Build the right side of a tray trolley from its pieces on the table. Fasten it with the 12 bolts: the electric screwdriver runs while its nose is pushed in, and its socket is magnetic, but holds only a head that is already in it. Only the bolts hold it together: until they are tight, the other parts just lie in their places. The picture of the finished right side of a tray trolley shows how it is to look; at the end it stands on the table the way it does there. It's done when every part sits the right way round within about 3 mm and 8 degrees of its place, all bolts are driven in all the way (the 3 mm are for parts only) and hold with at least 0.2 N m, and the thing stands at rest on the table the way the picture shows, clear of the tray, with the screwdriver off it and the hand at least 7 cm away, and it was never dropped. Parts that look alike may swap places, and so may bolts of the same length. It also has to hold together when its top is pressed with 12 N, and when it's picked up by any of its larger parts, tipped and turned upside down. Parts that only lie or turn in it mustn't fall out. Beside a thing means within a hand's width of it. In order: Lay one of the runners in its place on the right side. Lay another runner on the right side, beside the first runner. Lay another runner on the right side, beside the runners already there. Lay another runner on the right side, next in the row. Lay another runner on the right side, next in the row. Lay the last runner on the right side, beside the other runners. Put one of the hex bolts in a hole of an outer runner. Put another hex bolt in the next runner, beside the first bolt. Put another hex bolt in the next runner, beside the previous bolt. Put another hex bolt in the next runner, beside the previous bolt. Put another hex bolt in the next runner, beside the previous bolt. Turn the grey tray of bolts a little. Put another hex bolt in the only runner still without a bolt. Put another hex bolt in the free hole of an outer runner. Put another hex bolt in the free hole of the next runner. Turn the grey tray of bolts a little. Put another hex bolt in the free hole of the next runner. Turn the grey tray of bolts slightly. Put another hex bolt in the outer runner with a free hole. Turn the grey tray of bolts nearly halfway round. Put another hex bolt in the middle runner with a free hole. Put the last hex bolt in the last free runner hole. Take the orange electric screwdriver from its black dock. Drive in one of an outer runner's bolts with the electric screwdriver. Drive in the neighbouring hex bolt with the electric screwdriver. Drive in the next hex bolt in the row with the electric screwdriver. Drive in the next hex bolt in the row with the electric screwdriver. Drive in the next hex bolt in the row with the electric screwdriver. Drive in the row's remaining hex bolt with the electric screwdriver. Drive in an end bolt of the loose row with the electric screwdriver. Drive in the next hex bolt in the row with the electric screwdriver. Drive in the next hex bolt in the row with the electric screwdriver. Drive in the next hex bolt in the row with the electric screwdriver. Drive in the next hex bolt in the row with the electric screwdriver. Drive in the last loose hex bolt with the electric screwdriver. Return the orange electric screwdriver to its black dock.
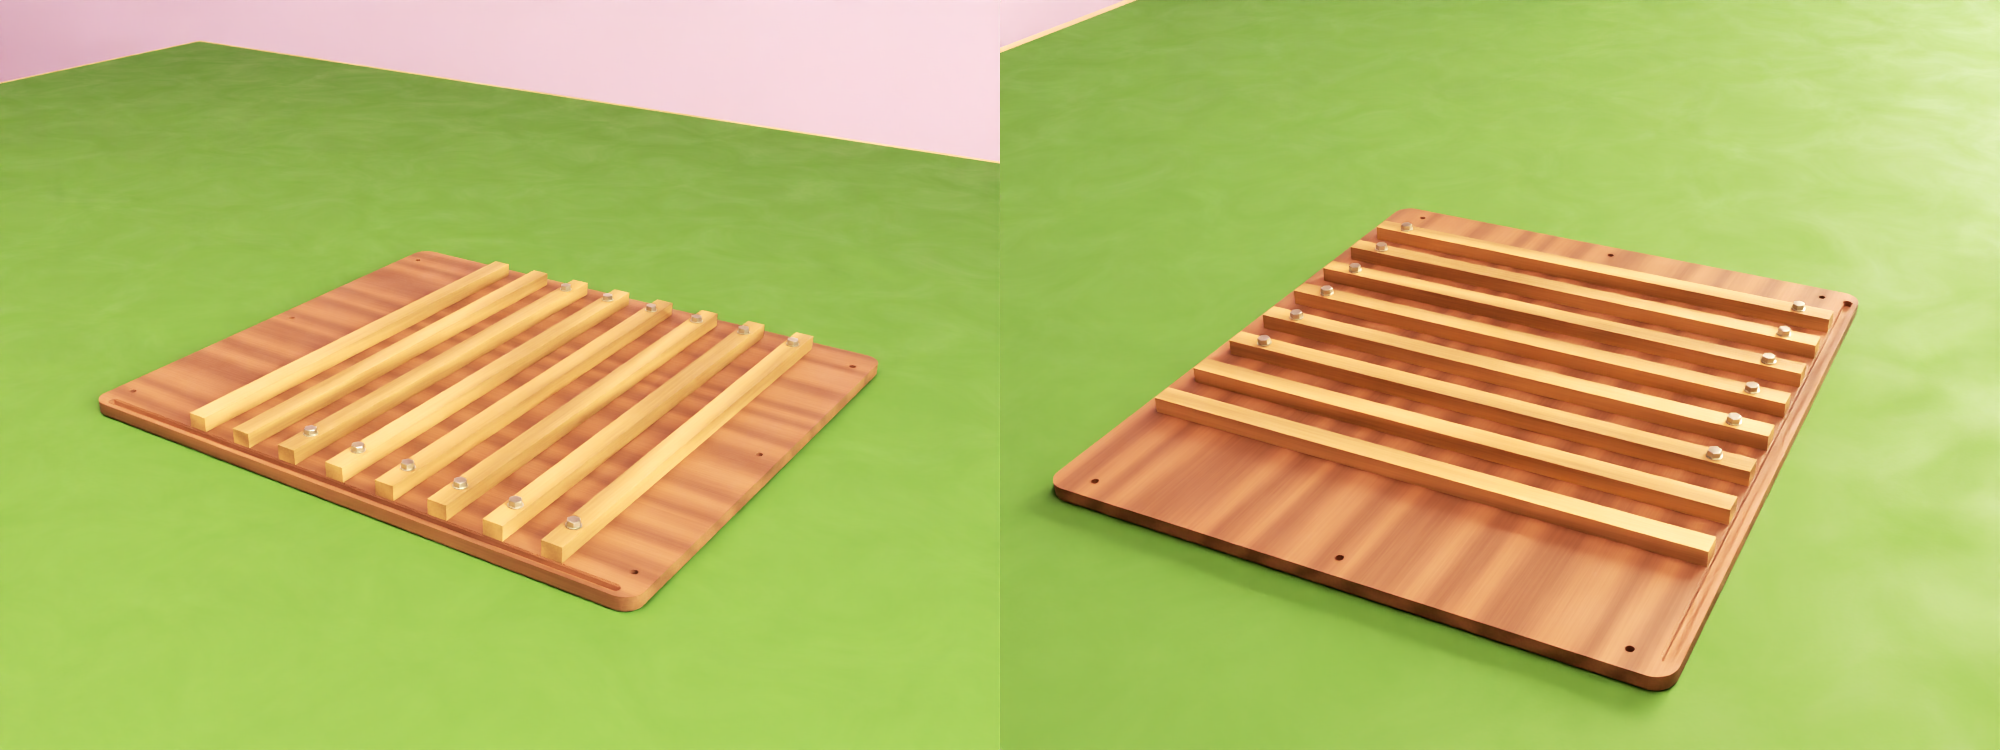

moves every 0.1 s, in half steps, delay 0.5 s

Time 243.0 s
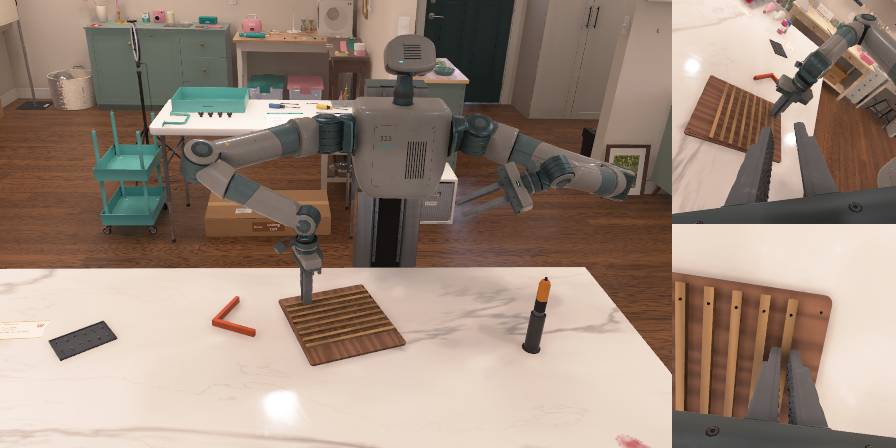C526 R481751617500600500464500593010e406649637 L584669610409542497468435569025e708668662

R498490502
R498478502
R498466502
R501458504
R501456504e497474505
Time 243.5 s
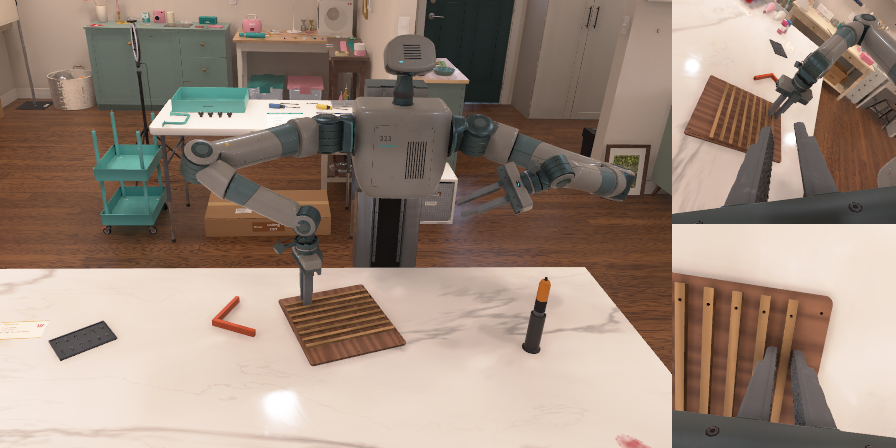C526 R481751617500600500464500593017e406649637 L584670610409542497468435569025e708668662

R500462502
R500474500
hold
hold
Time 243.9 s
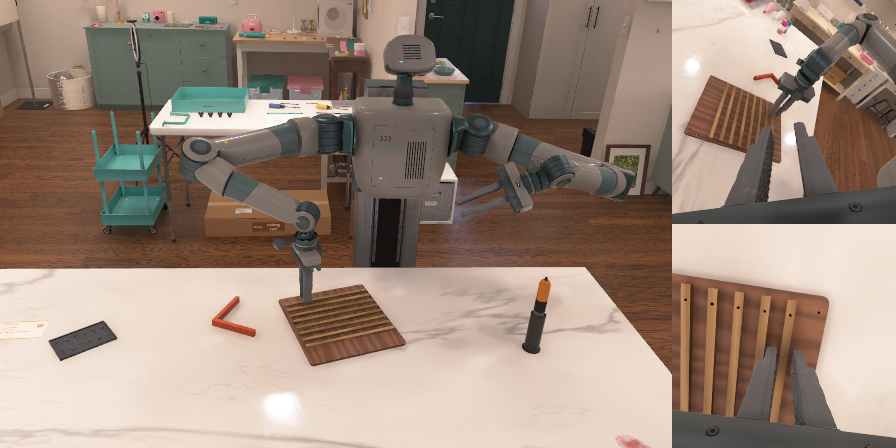C526 R481747617500600500464500593018e405648638 L583669610409542497468435569025e708668662

hold
hold
hold
hold
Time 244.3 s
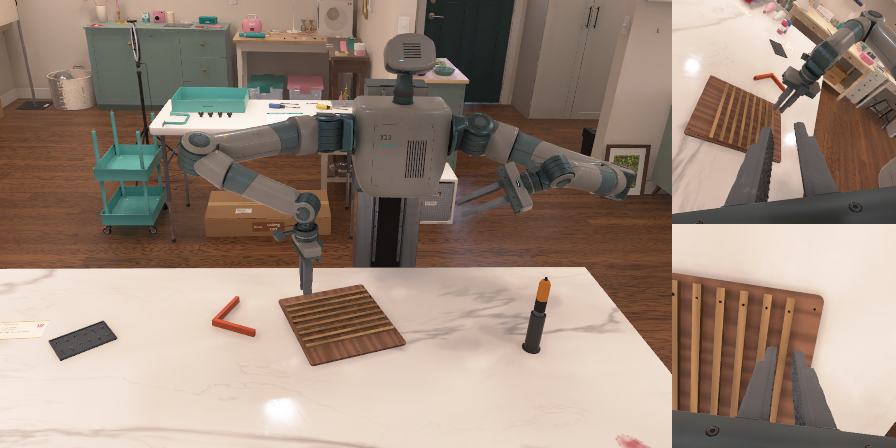C526 R481741617500600500464500593018e404644640 L584669610409542497468435569025e708667663

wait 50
R498498502
R500490502
R500478502
R500462502
R498448502
R498440502
R498438502e496466511
R500446502
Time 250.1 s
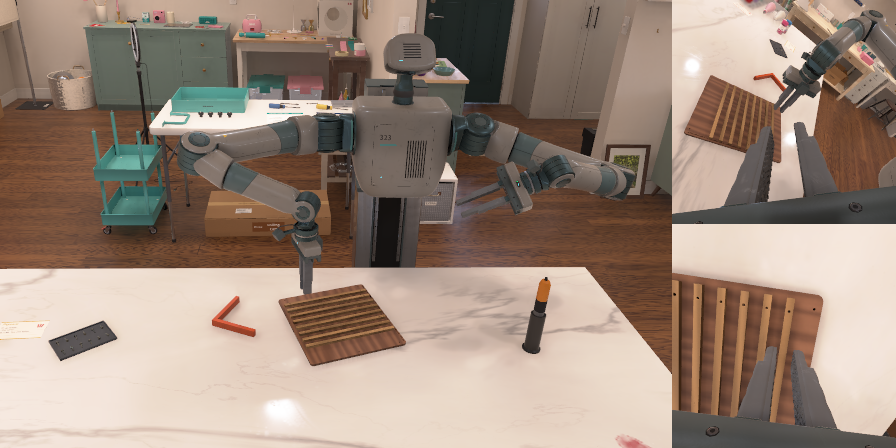C526 R481740617500600500464500593018e404644640 L583669610409542497468435569025e708667663

R500460502
R500476502
hold
hold
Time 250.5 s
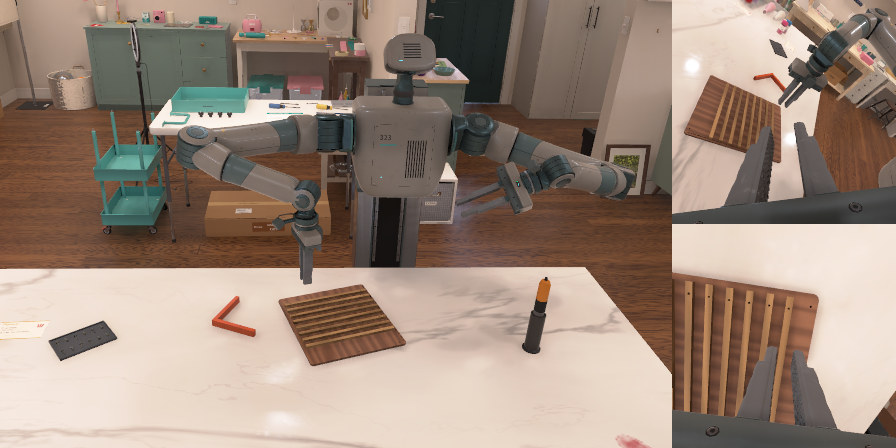C526 R481731617500600500464500593018e403641642 L583669610409542497468435569025e708667663

hold
hold
hold
hold
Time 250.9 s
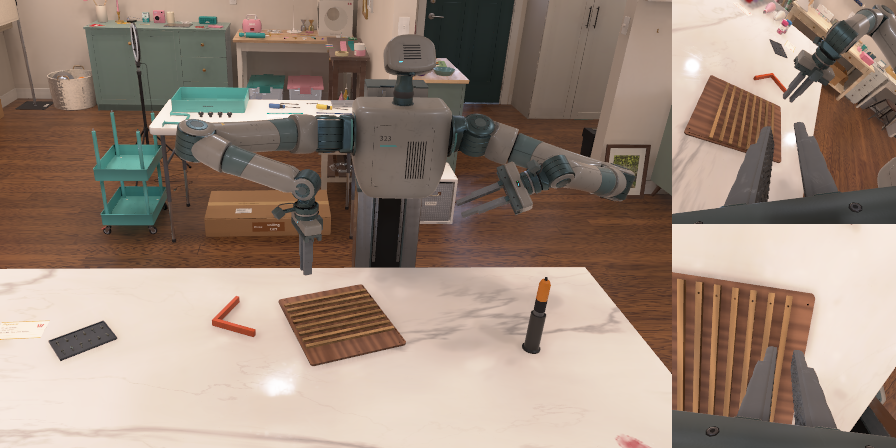C526 R481724617500600500464500593018e403636643 L584669610409542497468435569025e708668662

B498496500
B495486500
B491474500
B487464501
B484455501
B482448500
B480443500
